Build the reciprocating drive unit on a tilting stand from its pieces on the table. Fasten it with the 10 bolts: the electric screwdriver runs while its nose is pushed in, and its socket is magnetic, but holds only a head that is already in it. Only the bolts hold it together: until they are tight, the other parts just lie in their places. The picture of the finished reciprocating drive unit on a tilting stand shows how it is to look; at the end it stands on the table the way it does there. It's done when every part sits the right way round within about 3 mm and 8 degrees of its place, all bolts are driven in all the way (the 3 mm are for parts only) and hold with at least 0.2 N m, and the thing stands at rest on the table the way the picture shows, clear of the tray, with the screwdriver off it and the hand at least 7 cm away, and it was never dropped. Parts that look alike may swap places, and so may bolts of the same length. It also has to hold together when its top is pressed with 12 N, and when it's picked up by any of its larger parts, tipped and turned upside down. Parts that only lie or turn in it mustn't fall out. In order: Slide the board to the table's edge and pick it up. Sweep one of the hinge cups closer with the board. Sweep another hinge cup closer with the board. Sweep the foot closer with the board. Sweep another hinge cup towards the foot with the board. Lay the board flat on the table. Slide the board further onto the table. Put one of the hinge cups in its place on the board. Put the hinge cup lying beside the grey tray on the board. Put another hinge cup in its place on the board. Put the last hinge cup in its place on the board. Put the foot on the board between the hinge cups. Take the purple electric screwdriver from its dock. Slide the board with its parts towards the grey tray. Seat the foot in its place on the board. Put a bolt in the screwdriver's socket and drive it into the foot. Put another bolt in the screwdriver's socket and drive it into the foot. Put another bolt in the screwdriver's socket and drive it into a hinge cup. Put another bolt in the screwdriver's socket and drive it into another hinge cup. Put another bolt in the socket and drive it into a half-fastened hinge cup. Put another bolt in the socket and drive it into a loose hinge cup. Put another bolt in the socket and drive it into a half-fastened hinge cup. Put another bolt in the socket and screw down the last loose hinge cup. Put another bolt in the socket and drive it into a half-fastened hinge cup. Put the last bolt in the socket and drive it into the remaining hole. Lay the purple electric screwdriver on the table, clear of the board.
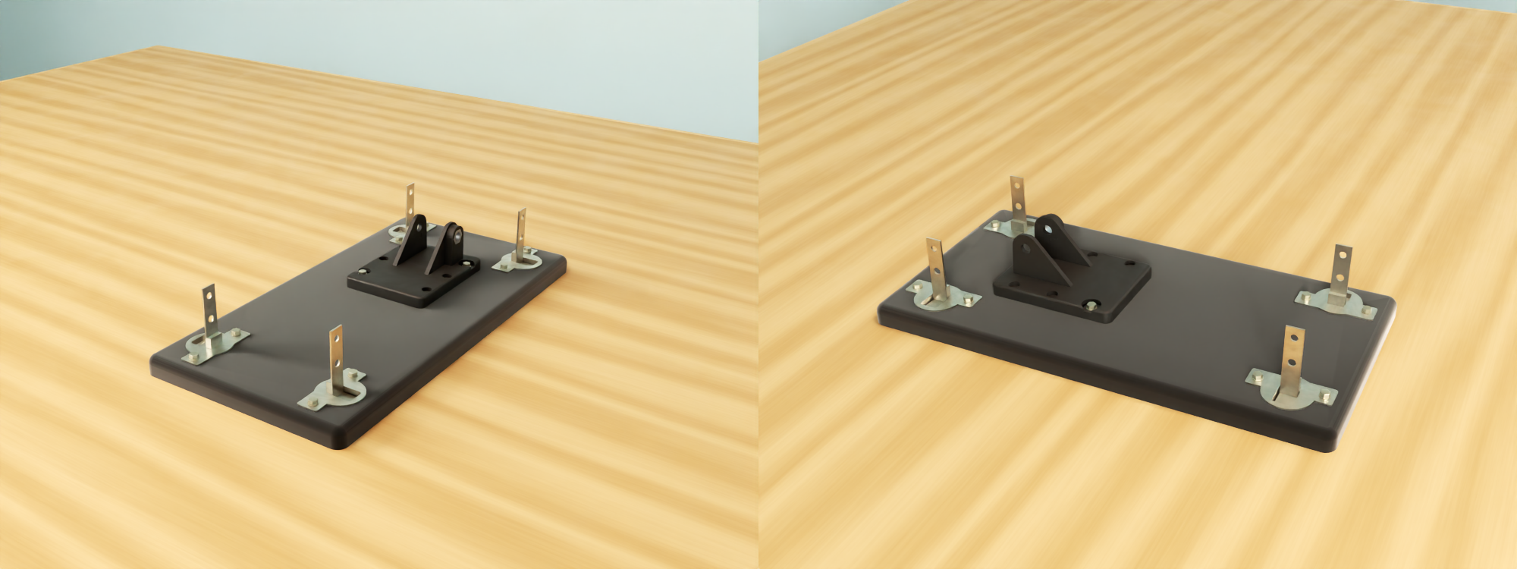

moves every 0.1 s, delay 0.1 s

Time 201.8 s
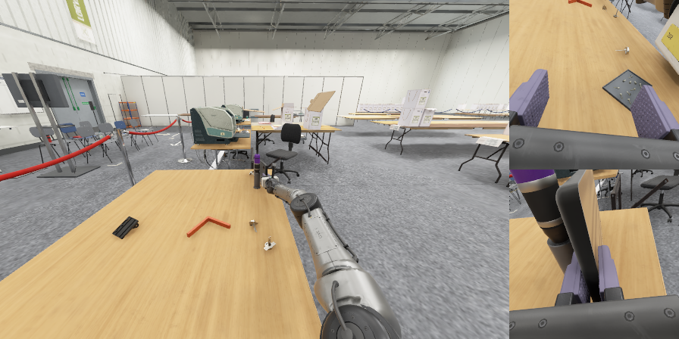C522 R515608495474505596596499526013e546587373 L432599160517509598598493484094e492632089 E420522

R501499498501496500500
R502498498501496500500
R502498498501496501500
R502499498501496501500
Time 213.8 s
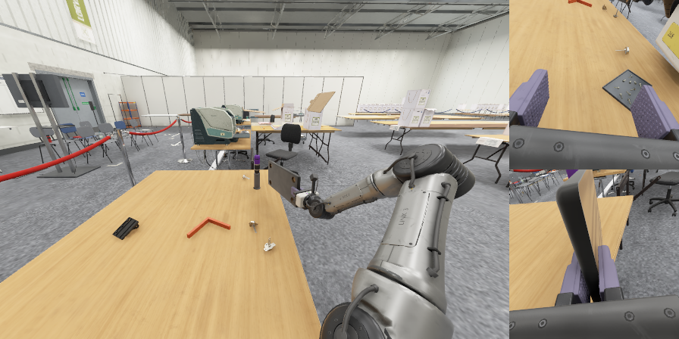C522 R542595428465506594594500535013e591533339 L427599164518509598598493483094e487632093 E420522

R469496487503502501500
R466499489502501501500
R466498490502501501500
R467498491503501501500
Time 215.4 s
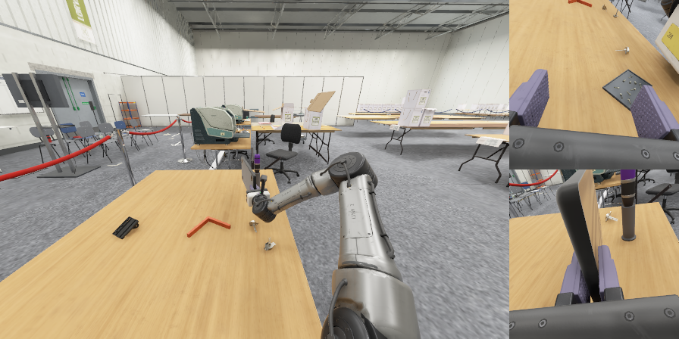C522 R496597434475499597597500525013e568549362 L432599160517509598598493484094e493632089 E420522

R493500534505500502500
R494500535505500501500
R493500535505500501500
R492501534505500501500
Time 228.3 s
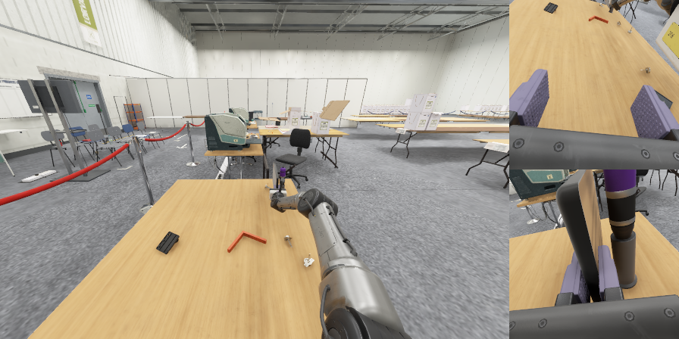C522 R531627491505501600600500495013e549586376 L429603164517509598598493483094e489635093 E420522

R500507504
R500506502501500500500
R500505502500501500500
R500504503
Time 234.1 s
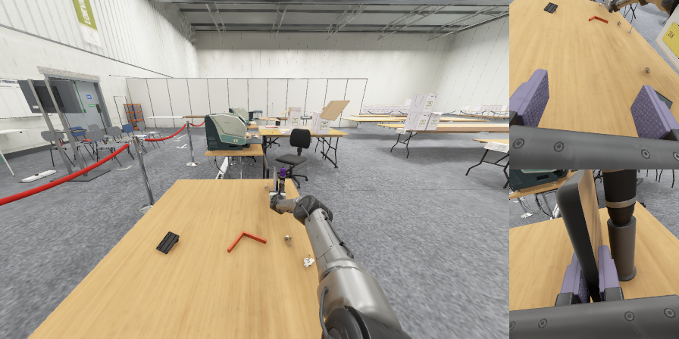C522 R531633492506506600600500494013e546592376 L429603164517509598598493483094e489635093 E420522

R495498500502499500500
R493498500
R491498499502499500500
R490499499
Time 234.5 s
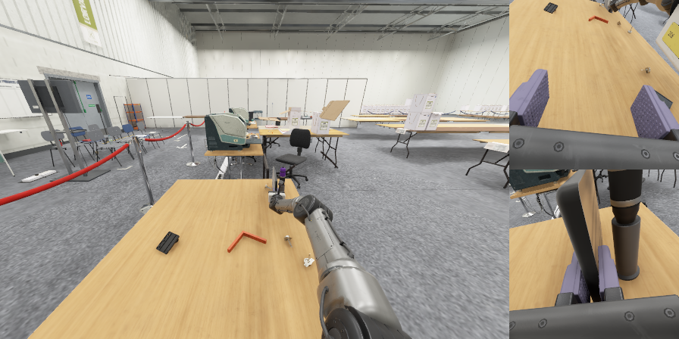C522 R529633492506505600600500494013e546592376 L429603164517509598598493483094e489635093 E420522

R490499499502498500500
R492499500
R495499500502497500500
R498499501501496500500
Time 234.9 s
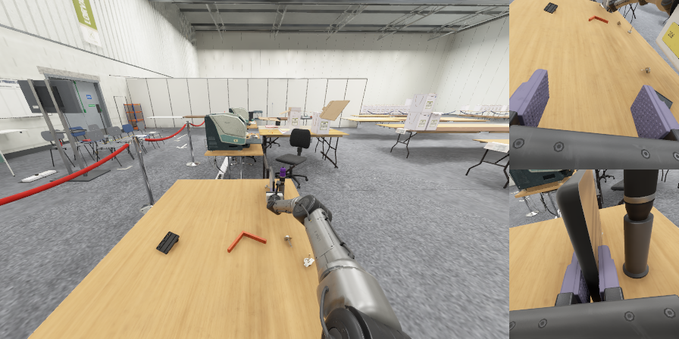C522 R525633491504505600600500496013e546592376 L429603164517509598598493483094e489635093 E420522

R501499502501495500500
R502499502501495500500
R503499502501495500500
R503499502500495500500
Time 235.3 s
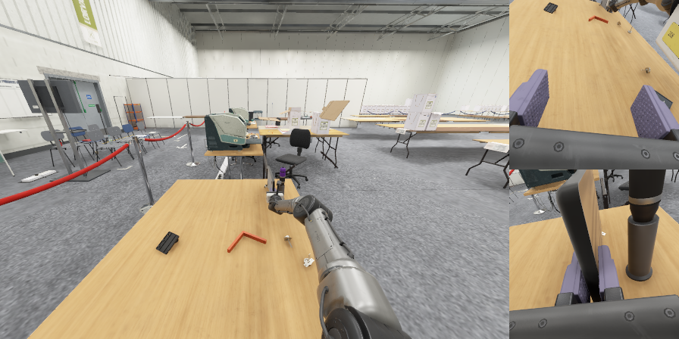C522 R525633492496504600600499504013e546592376 L429603164517509598598493483094e489635093 E420522

R502499502501495500500
R502499502501494500500
R503499502501494500500
R503499503501495500500
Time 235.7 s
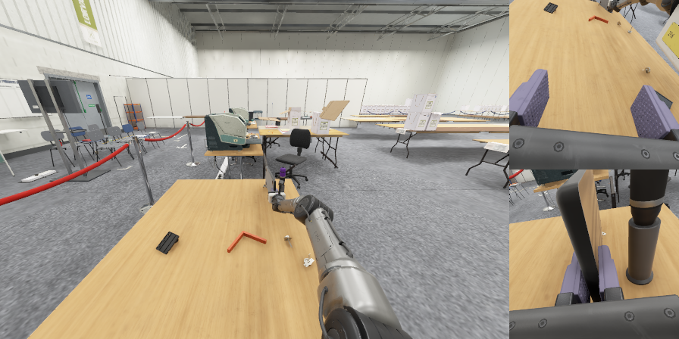C522 R526633493488504599599499512013e547592376 L428603164517509598598493483094e489635093 E420522

R503499503501495500500
R502499503501494501500
R501499503501494501500
R501499503501494500500
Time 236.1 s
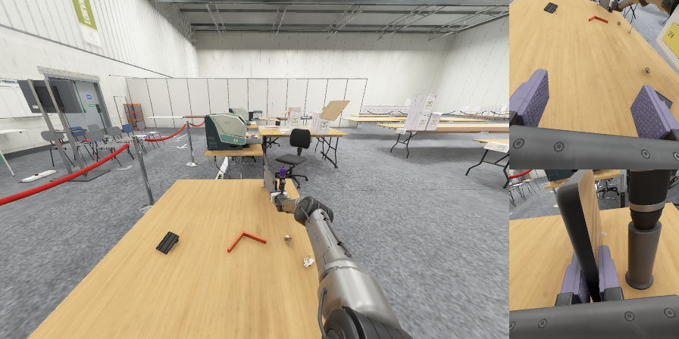C522 R528633493481505598598499519013e547593376 L429603164517509598598493483094e489635093 E420522

R498499502501494500500
R495499501501494500500
R491499499501493501500
R488500498501493501500
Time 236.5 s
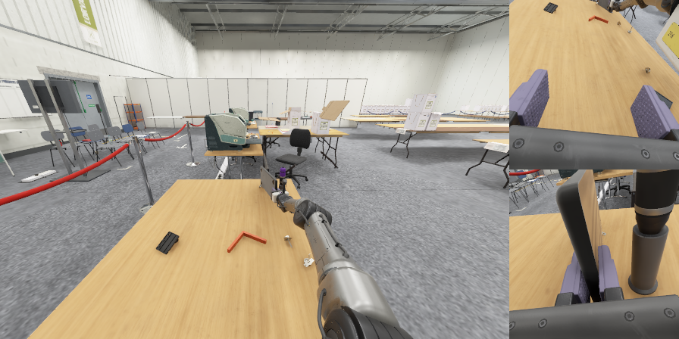C522 R527633494472505596596499528013e546597376 L429603164517509598598493483094e489635093 E420522

R485500497501493501500
R483500497500493500500
R483499496500493500500
R483500495500492501500
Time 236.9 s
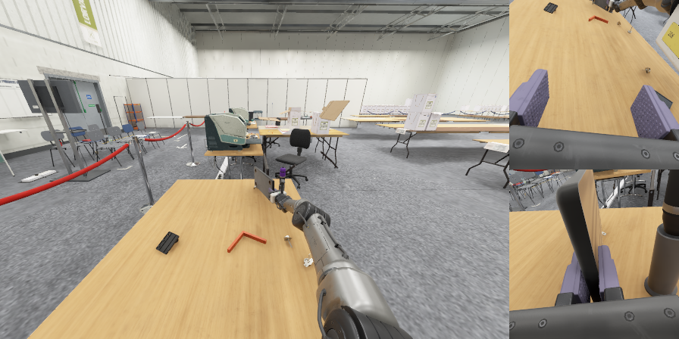C522 R520633493462505592592498539013e545598376 L429603164517509598598493483094e489635093 E420522

R483500494500492501500
R484500494500492500500
R484499494500492500500
R484499493500492500500
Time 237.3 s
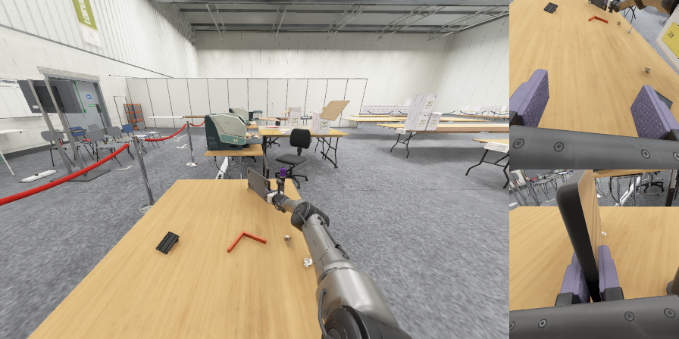C522 R514633491453504588588499547013e544598376 L429603164517509598598493483094e489635093 E420522

R484500493500492501500
R484500492500491501500
R485500492500492500500
R485500492500492500500
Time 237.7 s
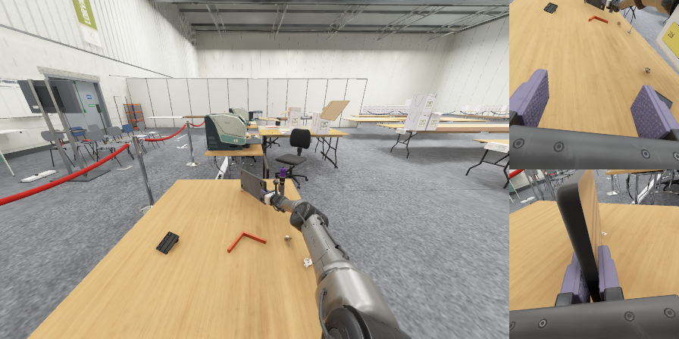C522 R508633488443504582582499557013e543598376 L429603164517509598598493483094e489635093 E420522

R485500491500491501500
R485500490500491501500
R487499491500492500500
R489499492500493500500
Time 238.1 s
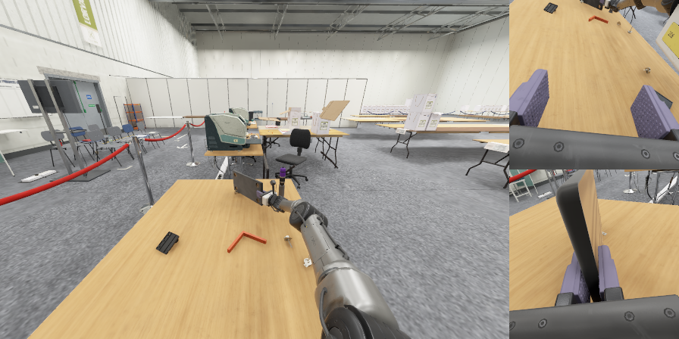C522 R501633484433504574574498567013e543598376 L429603164517509598598493483094e489635093 E420522

R492499494500495500500
R494500496500497501500
hold
R498499499500498501500
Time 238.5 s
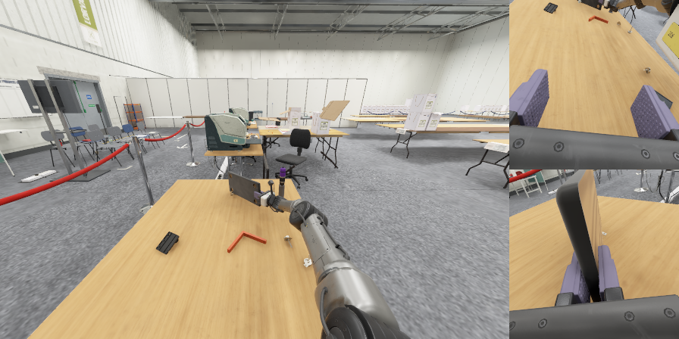C522 R498633482429504571571498571013e543598376 L429603164517509598598493483094e489635093 E420522

hold
hold
R500500499
hold
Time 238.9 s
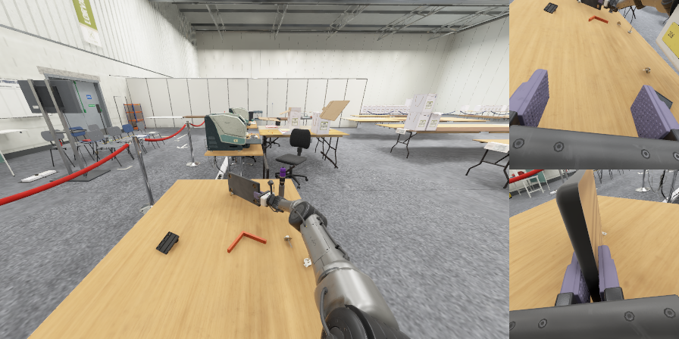C522 R498633482429504570570498571013e542599376 L429603164517509598598493483094e489635093 E420522

hold
hold
hold
hold
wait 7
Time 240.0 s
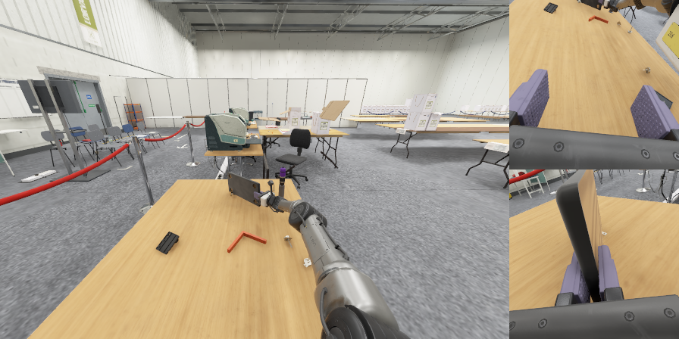C522 R498633482429504570570498571013e542599376 L429603164517509598598493483094e489635093 E420522

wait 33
R499499499500499500500
R499499498500498500500
R498499497500497500500
R496499495499495501500
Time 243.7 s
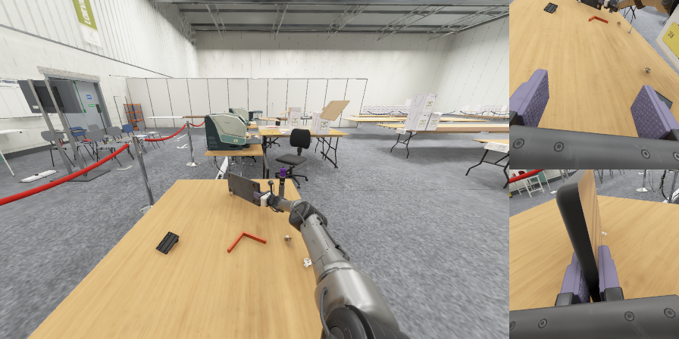C522 R497633482428505569569498572013e543598376 L429603164517509598598493483094e489635093 E420522

R494500493499493501500
R492500492500492500500
R490500491500492500500
R490499489500492500500
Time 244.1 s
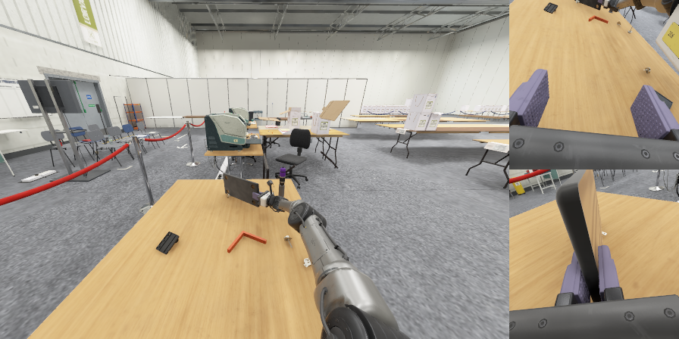C522 R495633479422505563563498578013e542599376 L429603164517509598598493483094e489635093 E420522

R489499488500491500500
R490499489500492500500
R490499489499492501500
R490499488499492501500
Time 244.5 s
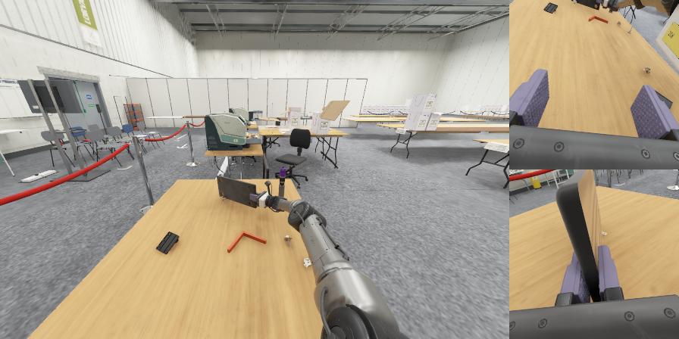C522 R491633475416505554554498584013e542599376 L429603164517509598598493483094e489635093 E420522

R491499488500492500500
R491500488500492500500
R491500489500491501500
R491500489500491501500
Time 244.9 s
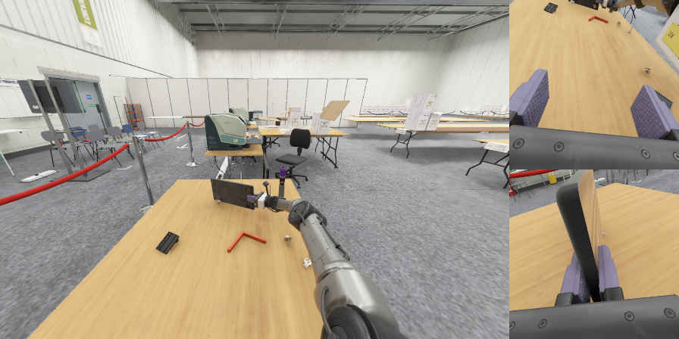C522 R487632470411505544544498590013e542598376 L429603164517509598598493483094e489635093 E420522

R492500489500492500500
R493499489499493500500
R493500488499492500500
R493500488500491500500
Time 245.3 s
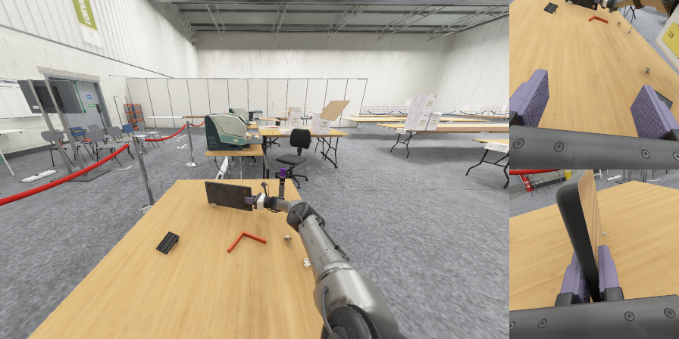C522 R483632465406505533533498594013e541599376 L429603164517509598598493483094e489635093 E420522

R493500488500492500500
R493498487499492500500
R494497487499491499500
R495496488499492499500
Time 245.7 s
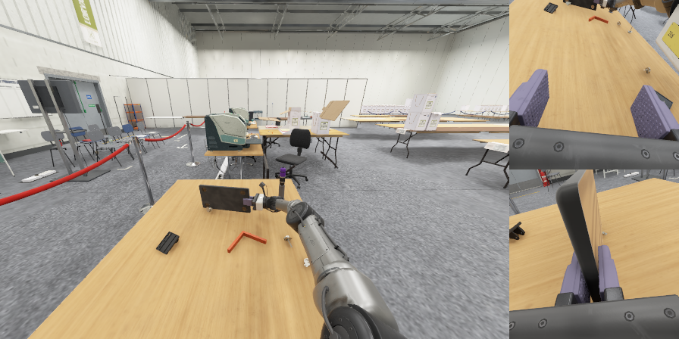C522 R480632460403506522522498598013e540599376 L429603164517509598598493483094e489635093 E420522

R495497488499492499500
R495497488500492499500
R494497488500492499500
R495498488499492499500
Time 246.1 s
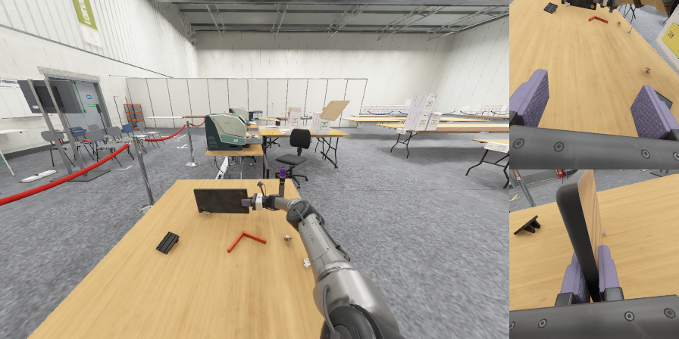C522 R478631456401509512512497599013e540597376 L429603164517509598598493483094e489635093 E420522

R496499488499492500500
R497499487500492500500
R498499485500493500500
R499499484499494500500
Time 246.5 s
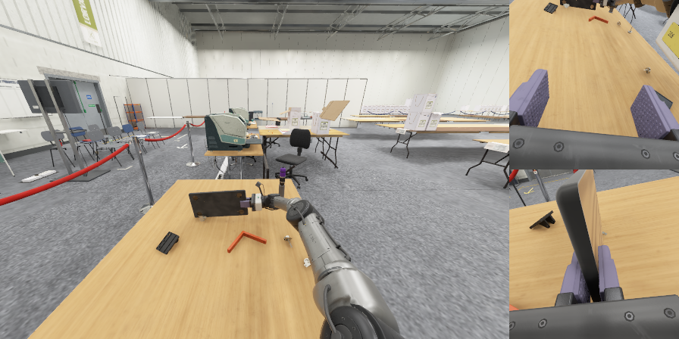C522 R477630450400509502501497600013e541596376 L428603164517509598598493483094e489635093 E420522

R500500482499495501500
R500500480
R500499478
R501498477
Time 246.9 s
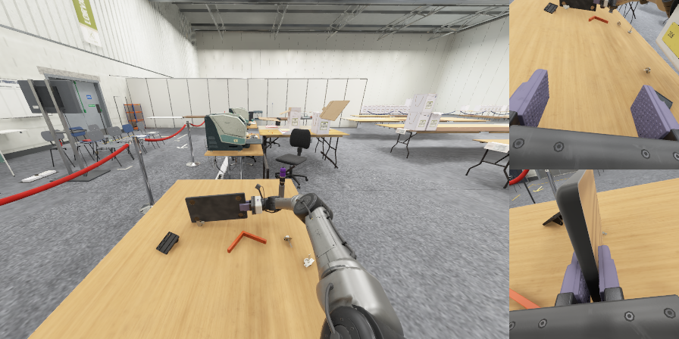C522 R477630442400509499499498600013e548587376 L429603164517509598598493483094e489635093 E420522

R501498477
R501499477
R501499477
R501499479e512490497
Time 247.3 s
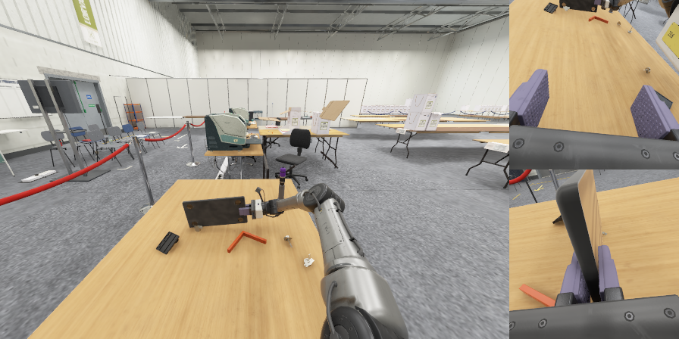C522 R477630433400509498498498600013e553580375 L429603164517509598598493483094e489635093 E420522

R501499483
R500499488
R500499493
hold
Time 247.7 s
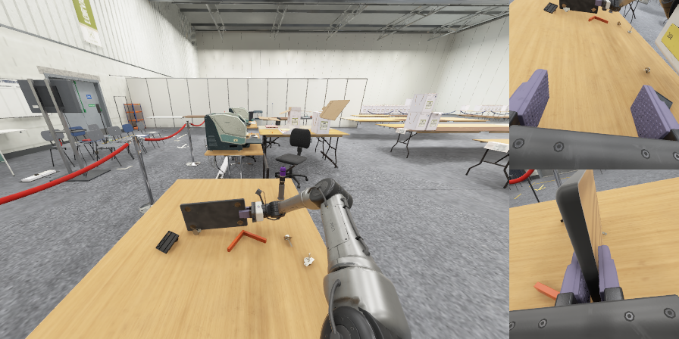C522 R477629427400509498498498600013e558574374 L429601164517509598598493483094e489634093 E420522

R500499499
hold
hold
hold
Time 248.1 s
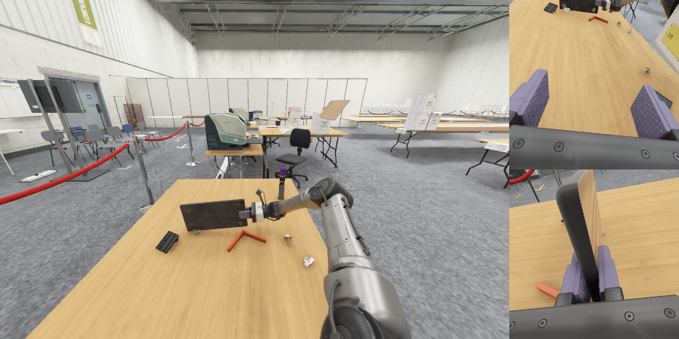C522 R477629427400509498498498600013e558574374 L429602164517509598598493483094e489634093 E420522

hold
hold
hold
hold
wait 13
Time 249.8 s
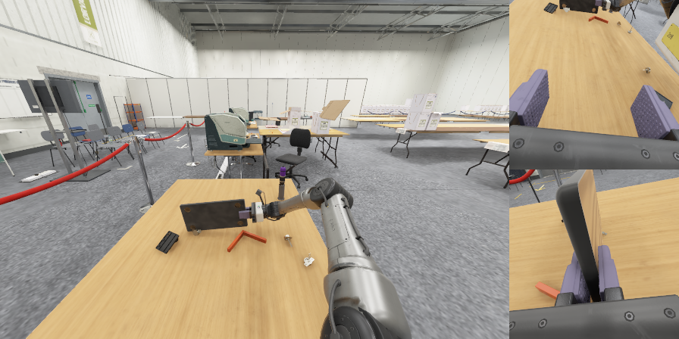C522 R477629427400509498498498600013e558574374 L429602164517509598598493483094e489634093 E420522

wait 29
R500498500
R500496500
R500494501
R499493501
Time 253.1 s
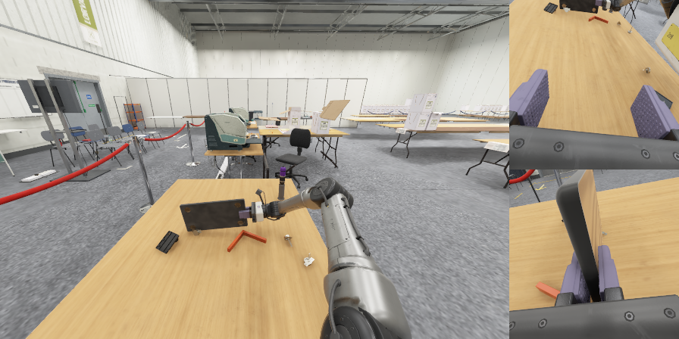C522 R477628427401510497497498600013e558574374 L429602164517509598598493483094e489634093 E420522

R499491502499500503500
R499487502
R500483502
R500478503
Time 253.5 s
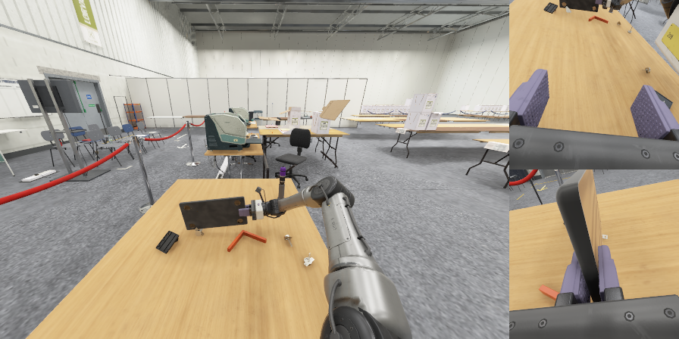C522 R477625427401510497497499600013e559573374 L429602164517509598598493483094e489634093 E420522

R499473505
R498471505499500503500
R499473504
R500478503
